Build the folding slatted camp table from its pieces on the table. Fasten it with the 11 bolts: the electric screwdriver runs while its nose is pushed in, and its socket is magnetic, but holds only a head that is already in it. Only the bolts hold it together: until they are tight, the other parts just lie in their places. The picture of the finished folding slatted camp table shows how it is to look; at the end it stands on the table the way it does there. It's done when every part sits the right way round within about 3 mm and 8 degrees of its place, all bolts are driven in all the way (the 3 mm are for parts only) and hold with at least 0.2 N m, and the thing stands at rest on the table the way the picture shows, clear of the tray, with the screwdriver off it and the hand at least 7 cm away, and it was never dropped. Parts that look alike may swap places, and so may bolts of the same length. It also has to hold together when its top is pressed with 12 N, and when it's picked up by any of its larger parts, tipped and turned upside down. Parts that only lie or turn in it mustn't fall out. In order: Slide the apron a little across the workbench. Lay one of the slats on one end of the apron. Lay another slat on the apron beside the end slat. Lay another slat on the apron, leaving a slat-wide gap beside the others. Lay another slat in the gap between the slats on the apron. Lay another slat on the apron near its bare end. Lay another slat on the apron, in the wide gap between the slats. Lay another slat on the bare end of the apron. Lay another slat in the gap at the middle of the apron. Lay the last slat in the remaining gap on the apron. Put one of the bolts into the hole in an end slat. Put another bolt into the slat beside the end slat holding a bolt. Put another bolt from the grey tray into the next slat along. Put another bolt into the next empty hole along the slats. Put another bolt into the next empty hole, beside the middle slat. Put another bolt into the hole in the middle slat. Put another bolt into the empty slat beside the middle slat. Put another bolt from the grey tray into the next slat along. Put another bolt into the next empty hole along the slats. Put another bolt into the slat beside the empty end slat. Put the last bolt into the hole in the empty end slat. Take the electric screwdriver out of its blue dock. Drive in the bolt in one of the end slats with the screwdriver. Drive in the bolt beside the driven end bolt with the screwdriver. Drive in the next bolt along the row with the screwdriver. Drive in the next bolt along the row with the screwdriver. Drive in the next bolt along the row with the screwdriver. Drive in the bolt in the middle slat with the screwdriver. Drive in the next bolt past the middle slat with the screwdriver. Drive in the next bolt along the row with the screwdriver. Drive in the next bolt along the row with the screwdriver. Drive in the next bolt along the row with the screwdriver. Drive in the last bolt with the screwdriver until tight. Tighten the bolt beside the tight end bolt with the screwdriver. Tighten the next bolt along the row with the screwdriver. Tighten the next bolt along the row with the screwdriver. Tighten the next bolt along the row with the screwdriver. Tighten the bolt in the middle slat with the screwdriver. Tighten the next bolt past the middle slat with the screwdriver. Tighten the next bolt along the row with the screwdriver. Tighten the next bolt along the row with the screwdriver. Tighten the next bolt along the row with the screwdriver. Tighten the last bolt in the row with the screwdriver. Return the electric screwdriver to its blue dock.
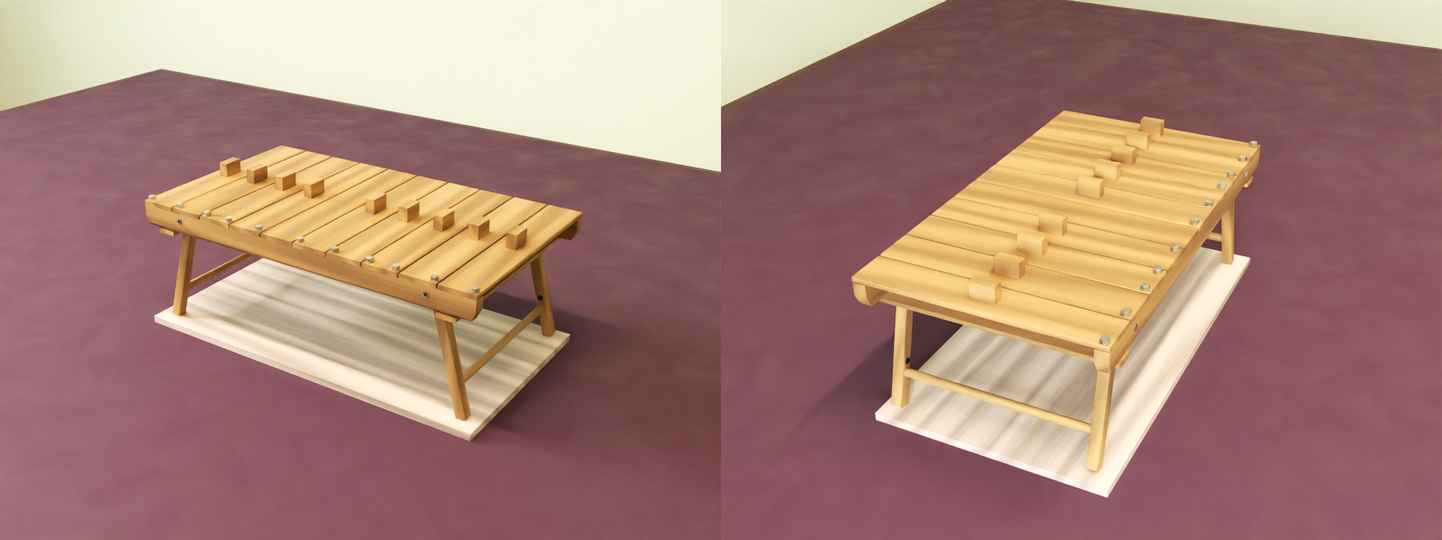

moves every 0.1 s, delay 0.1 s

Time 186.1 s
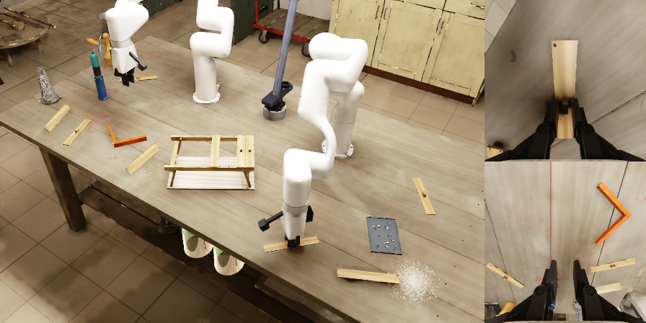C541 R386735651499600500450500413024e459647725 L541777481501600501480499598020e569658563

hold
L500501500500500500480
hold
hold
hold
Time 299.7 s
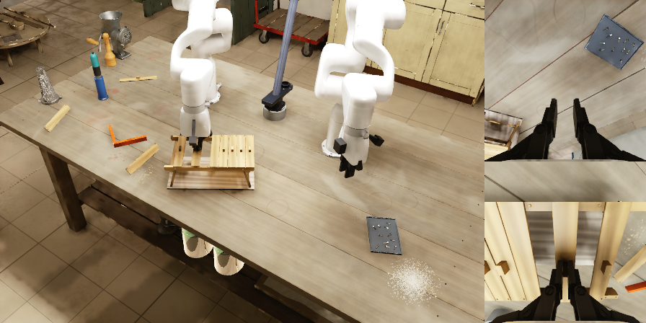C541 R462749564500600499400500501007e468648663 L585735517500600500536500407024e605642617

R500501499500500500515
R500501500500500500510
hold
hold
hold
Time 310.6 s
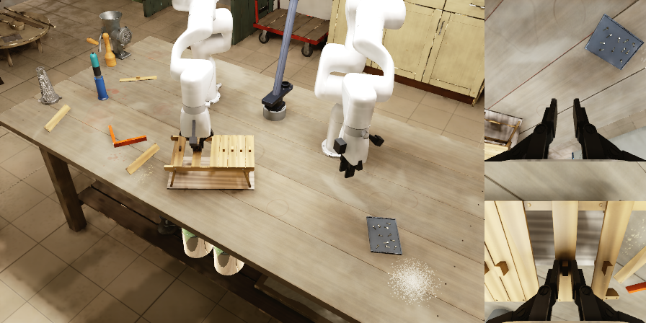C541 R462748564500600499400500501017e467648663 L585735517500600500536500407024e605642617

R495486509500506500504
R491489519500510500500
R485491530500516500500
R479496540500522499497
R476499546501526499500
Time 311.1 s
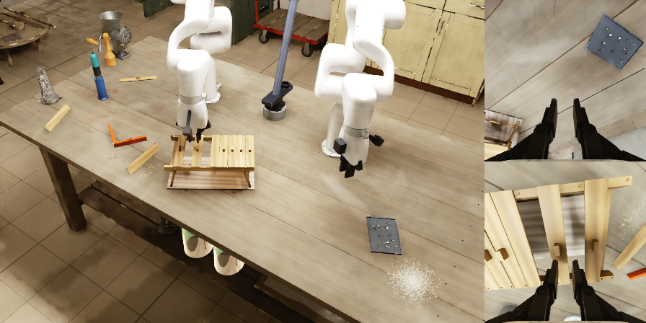C541 R457743573499600499402500518021e463643675 L585735517500600500536500407024e605642617

R474501550501528500500
R475500550500529500500
R475501551500530500500
R474501549501531499500
R475502547501531499500
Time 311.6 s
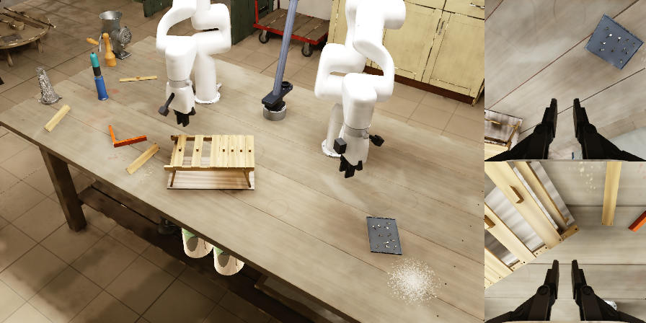C541 R444743599500600498424501565019e454641699 L585735517500600500536500407024e605642616

R472502543501533500503e494506541
R468503539501535500500
R465503533501536500500
R461503529501537500500
R457503527501538500500
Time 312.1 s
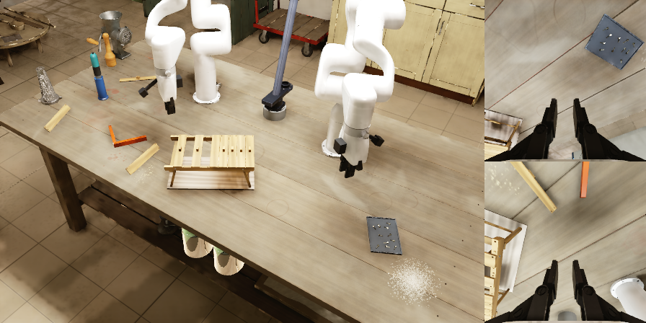C541 R428744619500600499475501597022e454644715 L585735517500600500536500407024e605642617

R456504526501537500500
R456505529500537500500
R458506533500537500504e508501504
R459505538500538500500
R462506539501536500500
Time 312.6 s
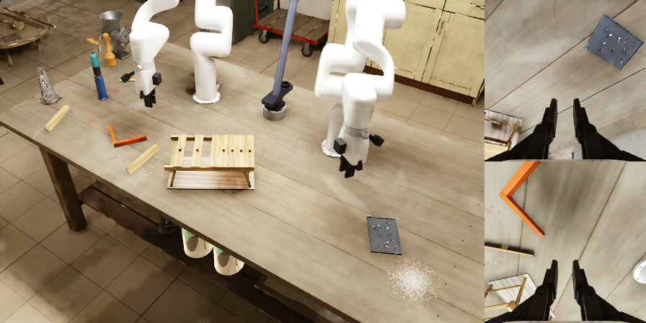C541 R407747634501600499540501592026e459644717 L585735517500600500536500407024e605642617

R463506542501536500500
R466506544501535500500
R470505546500535501500
R474506548500534501500e510501503
R478506550501534500503
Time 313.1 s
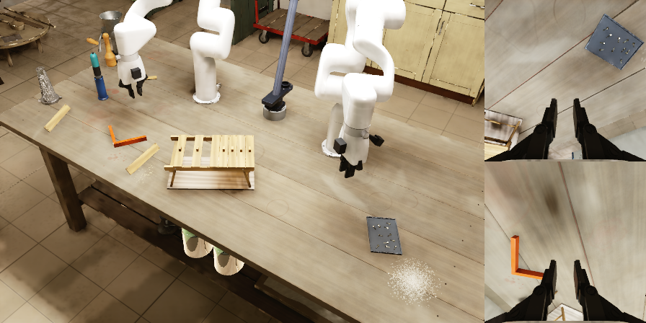C541 R389750656501600499587500549026e465644717 L585735517500600500536500407024e605642617

R481506550501534500500
R484507553501535500500
R488508553500535500500
R491509555500536500495
R495509553501536500500
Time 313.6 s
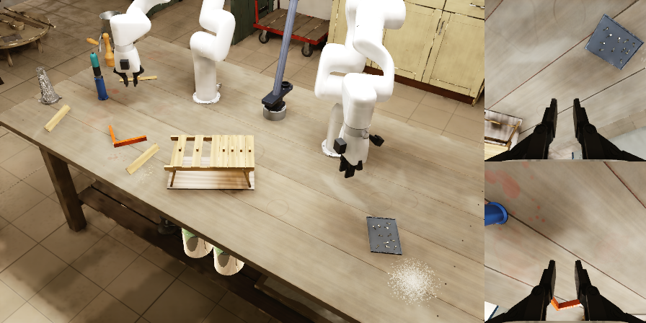C541 R381753683501600499599499489029e470644715 L585735517500600499536500407024e605642617

R498510555501537500500e506500496
R501510551501536500500
R502512550501537500500
R502513549501537501500
R499514550501537501500
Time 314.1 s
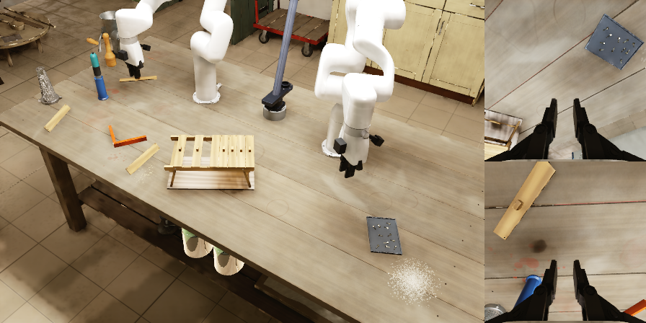C541 R380759710501600499572499430024e470643711 L585735517500600500536500407024e605642617

R493513548500535500500
R488514544500532500500
R487514537501526500500
R490515528501519500500
R493514518501511501500
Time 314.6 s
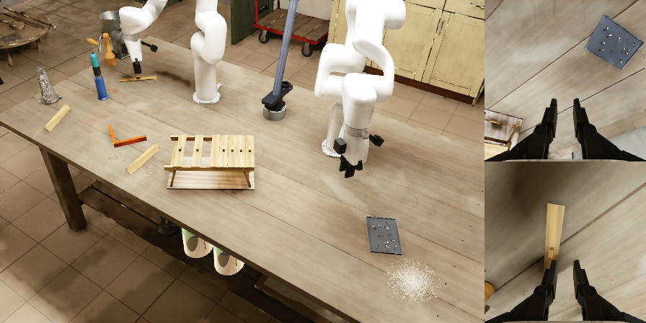C541 R376766731500600499524499403024e452641702 L585735517500600500536500407024e605642617

R497512509501505501500
R498509502
R499505500500500500500
hold
hold
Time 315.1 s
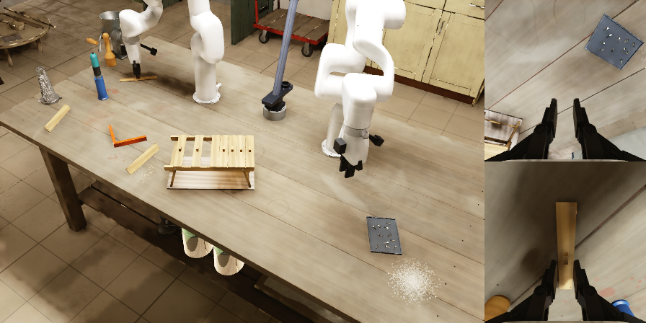C541 R375771735500600499516499401024e445642697 L585735517500600500536500407024e605642617

R500500499
hold
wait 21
R500501500500500500503
R500505500500500500503
R500510500500500500496
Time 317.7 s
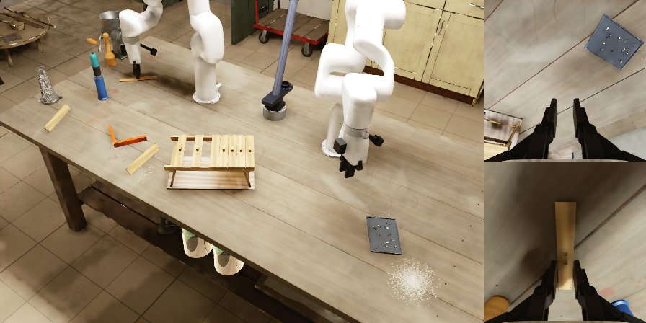C541 R375771735500600500517500401024e444643697 L585735517500600500536500407024e605642617

R500512500
R500512500
R500509500
R501507500
R500504500
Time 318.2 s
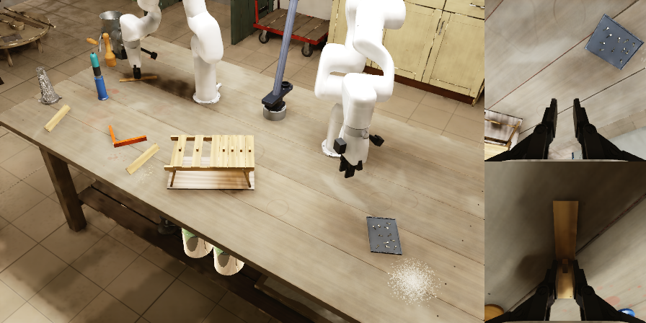C541 R375776735500600499517499401020e437644694 L585735517500600500536500407024e605642617

hold
R500501500
R500500500500500500480
hold
hold
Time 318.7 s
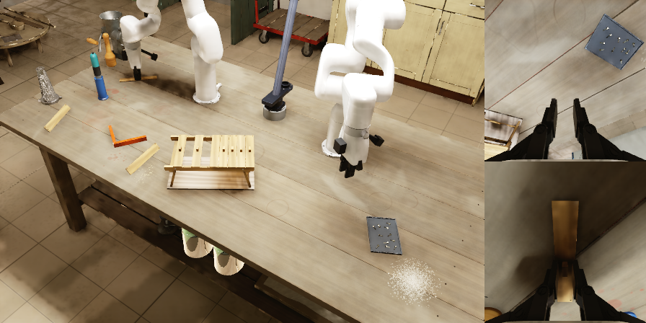C541 R375777735500600500517500401018e437645693 L585735517500600500536500407024e605642617

hold
hold
hold
hold
hold
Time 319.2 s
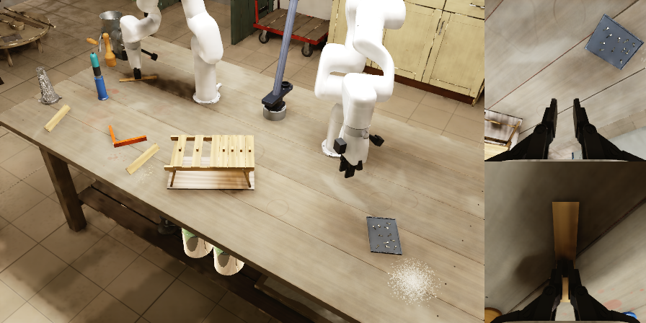C541 R375777735500600500517500401007e437645693 L585735517500600500536500407024e605642617

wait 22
R500499500
R500497500
R500493499
R501488496500498500500
R504484490500493500500
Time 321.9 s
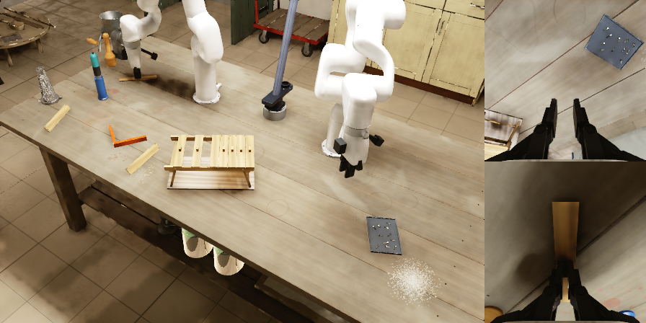C541 R375775735500600500517500401007e441643695 L585735517500600500536500407024e605642617

R508482481500486500500
R511483469500479500500
R511484460500471500500
R509485455500466499500
R504485453500464499500e529504520
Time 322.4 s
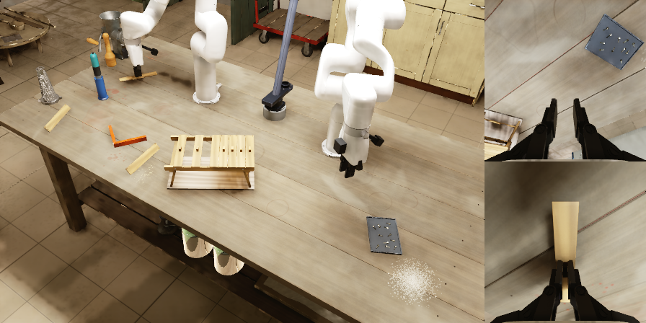C541 R379767720499600500550500414007e463642708 L585735517500600500536500407024e605642617

R500485452500462499500
R498486451500462499500
R497486449499461500500
R499487448499461500500
R502487448499461500500
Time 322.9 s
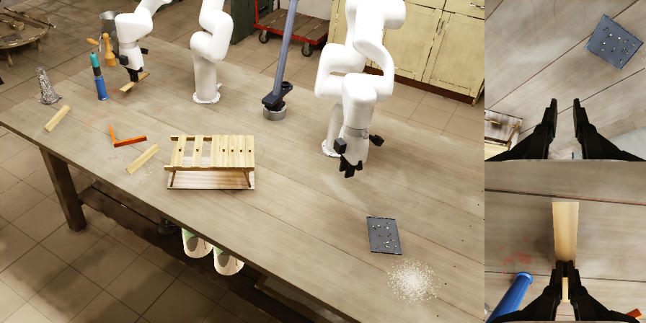C541 R380759696500600500593500464007e468643714 L585735517500600500536500407024e605642617

R505487447500461500500
R508489448500462500500e492502508
R512490448500463499500
R515490450499463499500
R519490449499461500500
